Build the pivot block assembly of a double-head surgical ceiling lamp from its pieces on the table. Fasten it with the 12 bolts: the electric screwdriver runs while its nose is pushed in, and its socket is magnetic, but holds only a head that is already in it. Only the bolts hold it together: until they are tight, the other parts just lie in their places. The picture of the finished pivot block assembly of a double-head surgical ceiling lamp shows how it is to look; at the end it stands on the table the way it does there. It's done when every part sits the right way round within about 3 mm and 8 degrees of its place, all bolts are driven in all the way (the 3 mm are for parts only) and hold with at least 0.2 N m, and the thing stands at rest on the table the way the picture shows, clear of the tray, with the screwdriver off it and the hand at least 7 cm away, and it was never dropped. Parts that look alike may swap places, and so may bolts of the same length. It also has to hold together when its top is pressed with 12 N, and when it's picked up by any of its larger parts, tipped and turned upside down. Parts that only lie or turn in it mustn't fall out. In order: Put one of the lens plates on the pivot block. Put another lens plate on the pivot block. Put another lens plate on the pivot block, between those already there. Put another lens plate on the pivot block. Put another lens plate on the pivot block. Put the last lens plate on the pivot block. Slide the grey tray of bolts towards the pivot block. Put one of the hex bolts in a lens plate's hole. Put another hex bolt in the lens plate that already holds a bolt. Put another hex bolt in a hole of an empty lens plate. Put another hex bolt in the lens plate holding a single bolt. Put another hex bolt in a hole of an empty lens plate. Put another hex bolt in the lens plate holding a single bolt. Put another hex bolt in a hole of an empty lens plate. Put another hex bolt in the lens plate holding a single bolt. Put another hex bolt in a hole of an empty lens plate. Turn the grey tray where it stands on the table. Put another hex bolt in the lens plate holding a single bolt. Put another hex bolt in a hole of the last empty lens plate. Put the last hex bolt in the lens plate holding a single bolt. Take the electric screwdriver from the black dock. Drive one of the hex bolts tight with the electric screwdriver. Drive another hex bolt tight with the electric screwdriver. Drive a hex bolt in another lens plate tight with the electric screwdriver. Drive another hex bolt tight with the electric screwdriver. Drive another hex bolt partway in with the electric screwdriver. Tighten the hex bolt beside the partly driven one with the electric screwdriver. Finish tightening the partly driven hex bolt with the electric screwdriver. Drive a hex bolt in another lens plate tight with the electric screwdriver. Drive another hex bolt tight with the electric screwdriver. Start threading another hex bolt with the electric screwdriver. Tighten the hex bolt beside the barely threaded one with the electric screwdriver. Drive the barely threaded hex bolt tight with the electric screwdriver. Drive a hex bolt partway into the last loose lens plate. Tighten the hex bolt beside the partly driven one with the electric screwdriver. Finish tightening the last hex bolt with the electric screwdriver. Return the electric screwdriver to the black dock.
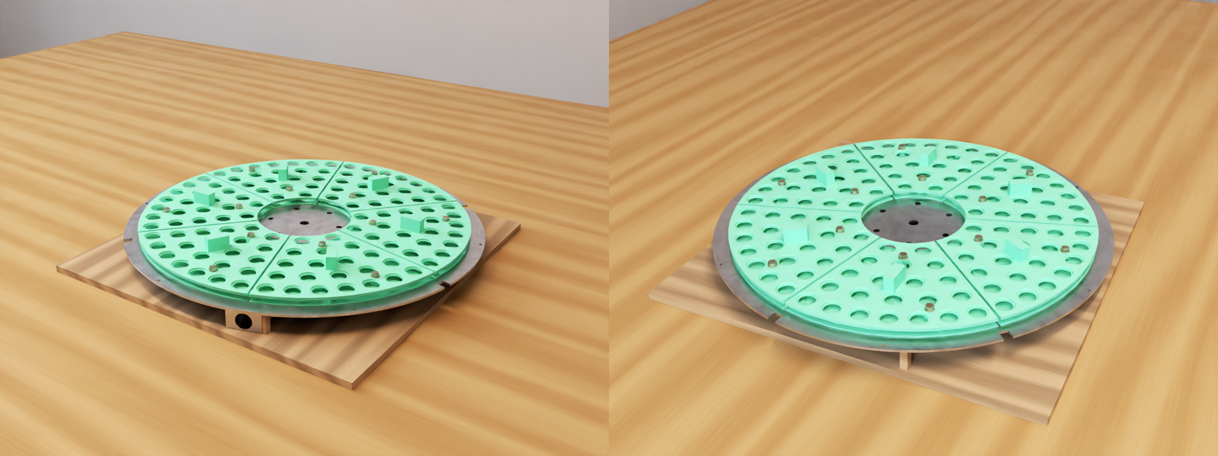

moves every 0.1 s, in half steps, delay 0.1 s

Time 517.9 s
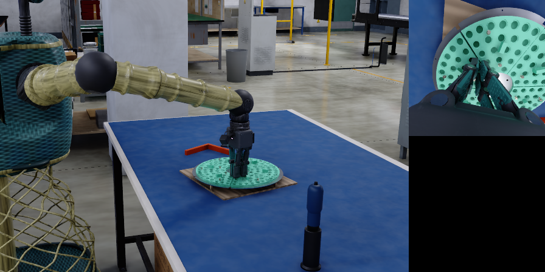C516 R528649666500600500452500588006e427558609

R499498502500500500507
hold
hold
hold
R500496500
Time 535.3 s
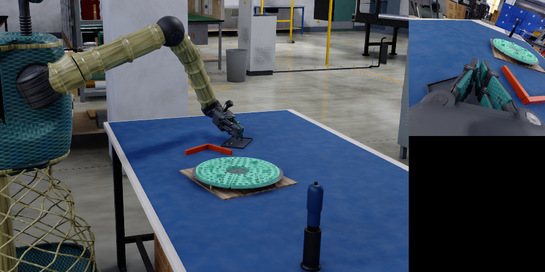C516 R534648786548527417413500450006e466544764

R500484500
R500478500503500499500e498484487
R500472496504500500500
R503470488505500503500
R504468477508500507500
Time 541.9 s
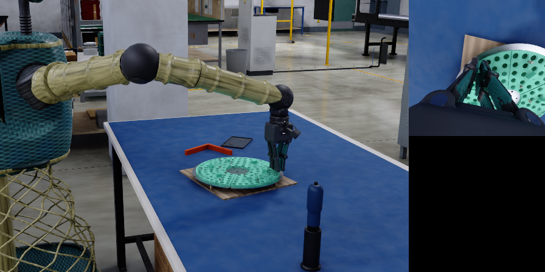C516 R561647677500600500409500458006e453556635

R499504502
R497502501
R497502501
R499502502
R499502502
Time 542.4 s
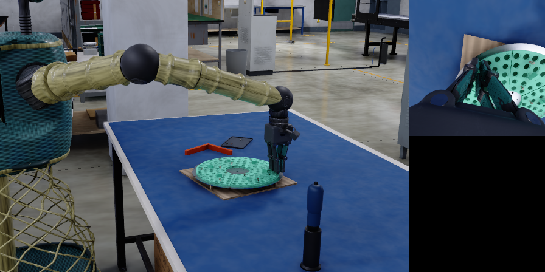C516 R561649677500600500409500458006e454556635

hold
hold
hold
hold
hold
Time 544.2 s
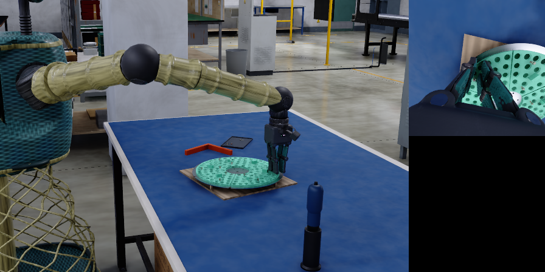C516 R561649678500600501409500458013e454556635

R499486502
R499480502500500500513
R499478502
R500478500500500500520
R500478500
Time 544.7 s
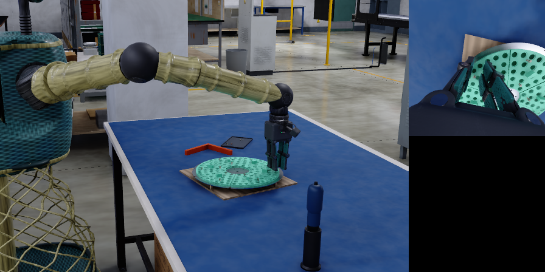C516 R561645678500600501409500458032e453554635

R499480502
R499484502
R499488502
hold
hold
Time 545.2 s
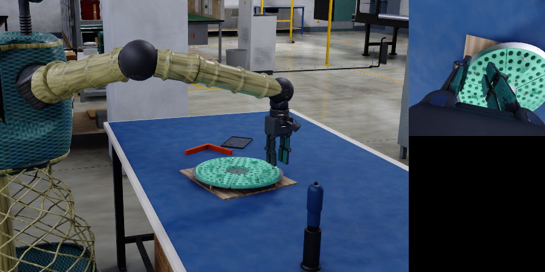C516 R561641678500600501409500458034e452553634

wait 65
R498498503
R495496509498502499500
R494496518498504499504
R491496532500506500500e502498504
R487496546500510500509
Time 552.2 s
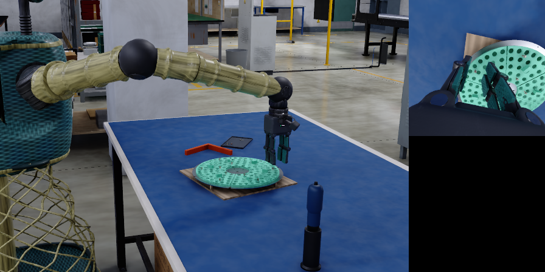C516 R560641680500600500408500460038e453552635

R483496562500514500500
R477496577500516500507
R474492589500518500500e510482527
R472490597500520500506
R473492600500520500500
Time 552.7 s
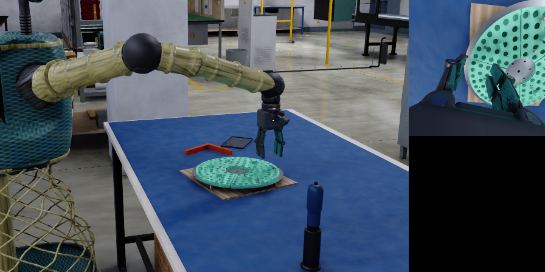C516 R555640700500600500404500474058e455547642

R472494601500520500507e518476541
R473494600502522501500
R475492599502522501507
R474492601500522500500e518476552
R472492601500522500506
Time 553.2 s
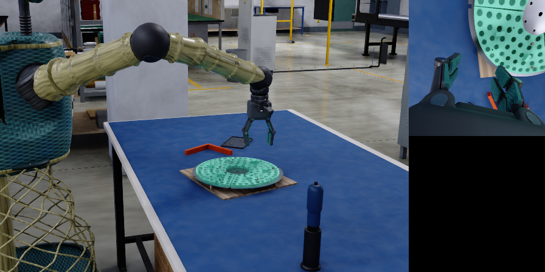C516 R547638726500600500400500494077e461540655

R473494600500520500500
R473494600502520501506e518478561
R473494600502522501500
R472494597501522498507e515482562
R474494598501520498500
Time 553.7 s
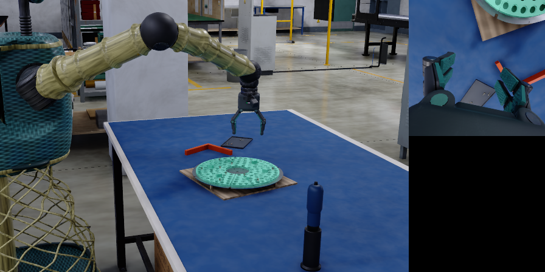C516 R540637753500600500401500514097e465534672

R473496595502520501507
R475496587502518501500e512486563
R478498575500516500500
R484504560500514500503
R485508549500510500500
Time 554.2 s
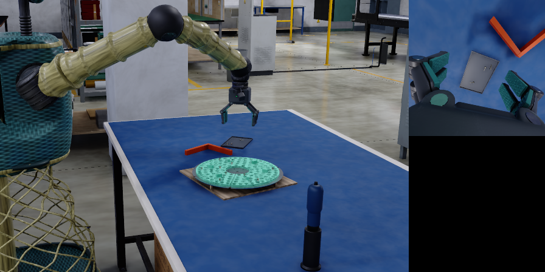C516 R534636776500600500405500531112e468530690

R490510533500506500500e508504523
R495512520503504499500
R498514508
R498512503
R499510502500500500500
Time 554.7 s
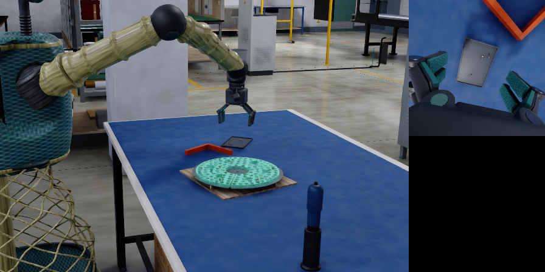C516 R532640783500600500407500536112e470531693

R499508502
R500506500
R498504499
hold
hold
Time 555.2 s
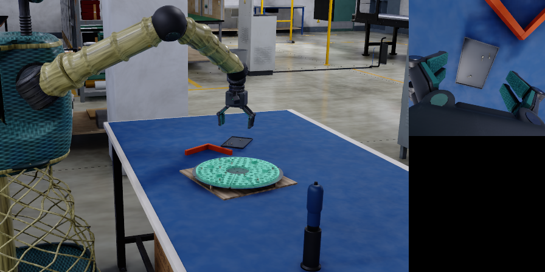C516 R532642783500600500407500536112e470531694

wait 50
R501504503
R501512505
R504522509
R505528512500500500496
R505534512
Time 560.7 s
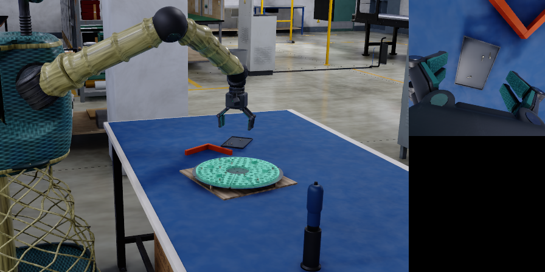C516 R532645784500600500407500536112e472534696

R503536511500500500496
R503536511e513524514
R505532512
R504528509
R500524507
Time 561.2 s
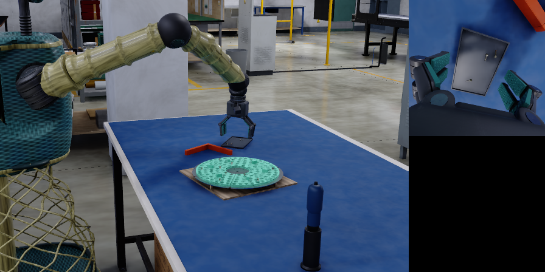C516 R534654787499600500407499536107e474539700

R500518504498498499503
R500514500498498499503
R500510500500500500497
R500508500
hold
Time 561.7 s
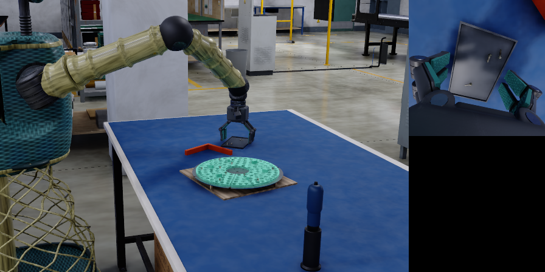C516 R534659788500600500406500535106e475541702

hold
R498498499501500498480
hold
hold
hold
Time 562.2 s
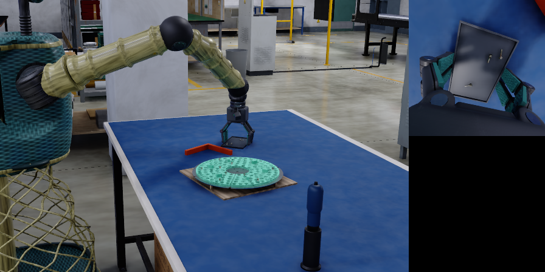C516 R534659788500600500406500535096e475540702

hold
hold
hold
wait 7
R502498501
R502496501
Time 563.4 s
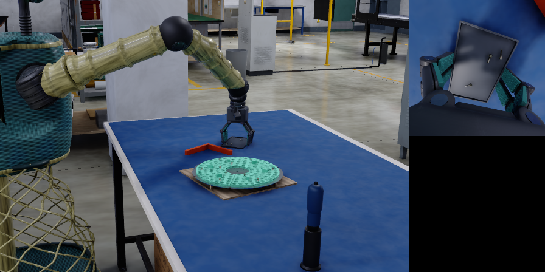C516 R534659788500600500406500535096e475540702

R500494500
R500490500500498500500
R500488500500496500500
R499486502500494500500
R499484502500490500500
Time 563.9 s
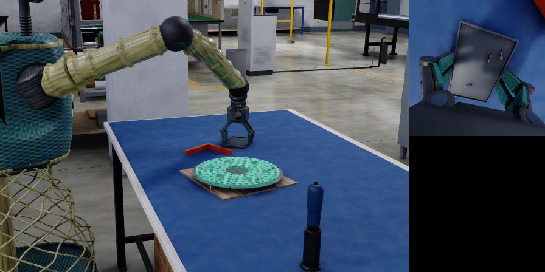C516 R534659788500600500406500533096e475540701

R499480502500486500500e501504491
R499484502500482500500
R497490501500478500500
R499492502500476500500
R499492502500474500500
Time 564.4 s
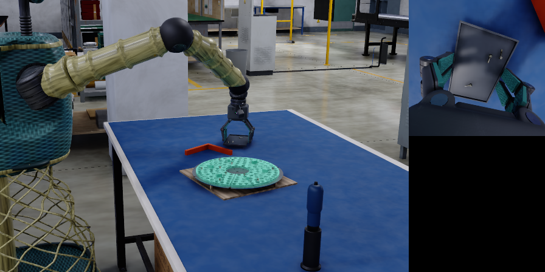C516 R534657788499600500401499517096e475542699

R500494500500474500500
R498494499501474498500
R497492501501474498500
R497490501500474500500e502510492
R499492502500474500500
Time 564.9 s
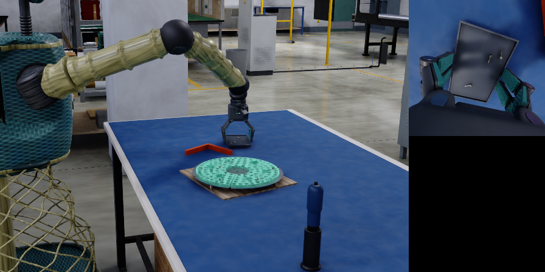C516 R534656788500600501400500492096e476544698

R500494500500474500500
R497492501500474500500
R497492501500474500500
R497494501500474500500
R500494500500474500500
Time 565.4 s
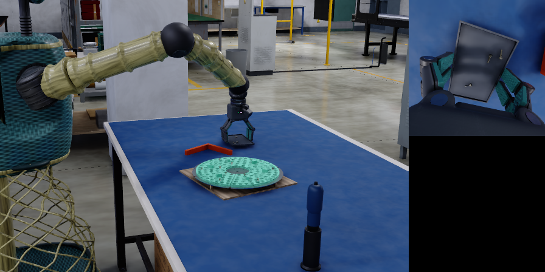C516 R534656788500600500406500467096e476545696

R500494500500474500500e504510493
R500492500500474500500
R497494501501474498500
R497494501501474498500
R497492501498474499500
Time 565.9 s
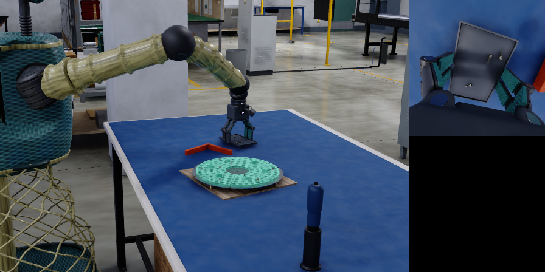C516 R534657788500600501417500444096e477548694

R500492500498474499500
R499492502500474500500e504512493
R497492501500474500500
R498494499500474500500
R497494501500474500500
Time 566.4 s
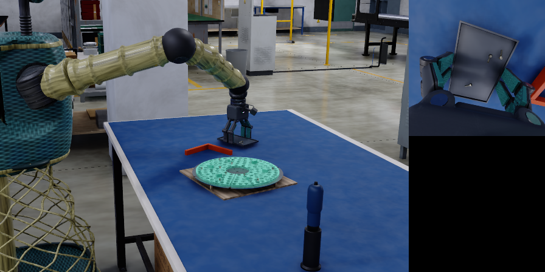C516 R534657788500600500434500425096e477550693

R499492502500474500500
R500492500500476500500
R500492500500476500500
R497494501500478500500
R497496501501480498500
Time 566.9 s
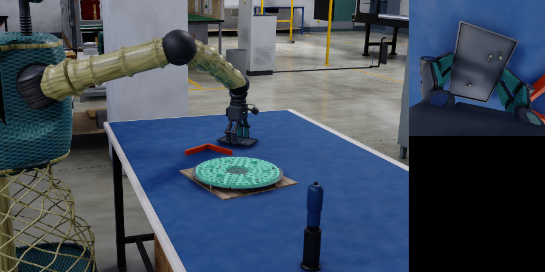C516 R534657788500600500453500412096e478551693

R498498499501484498500
R500496500500488500500
R499496502500492500500e503510499
R499496502500496500500
hold
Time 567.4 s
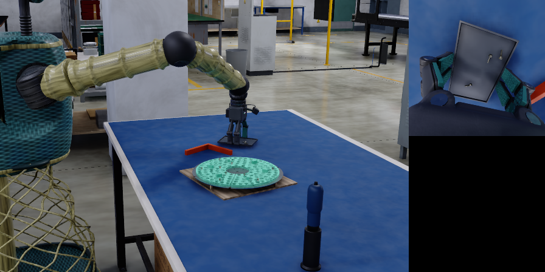C516 R534658788500600500464500407096e478553692

hold
hold
R497494501
hold
hold
hold
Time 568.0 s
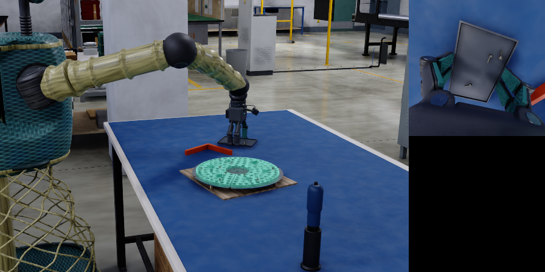C516 R534658788500600501465500407096e478553692

R497494501
R497498501
R499498502
R499498502
R499498502500498500500
R497498501
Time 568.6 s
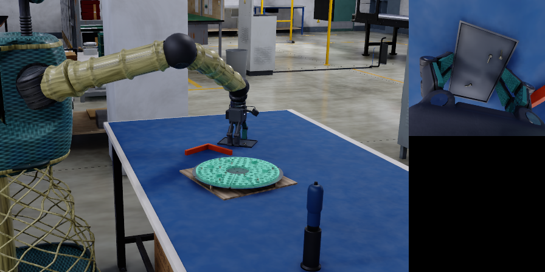C516 R534659788500600500465500406096e478553692

R498500499
R500494500500500500500
hold
R499494502
hold
hold
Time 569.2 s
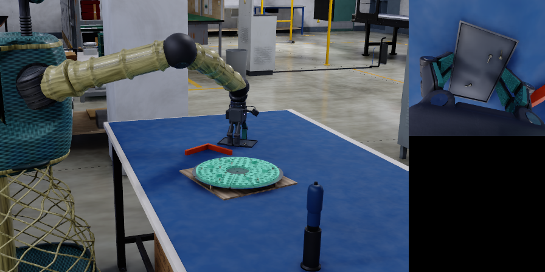C516 R534659788500600500465500406096e478553692

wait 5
R498496499
R498502499500500500516
hold
hold
hold
hold
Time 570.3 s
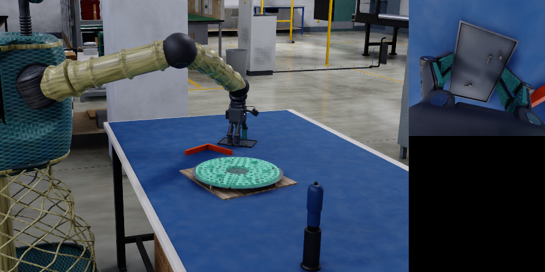C516 R534659788500600500465500406096e478553692

hold
hold
hold
R499498502
R499494502
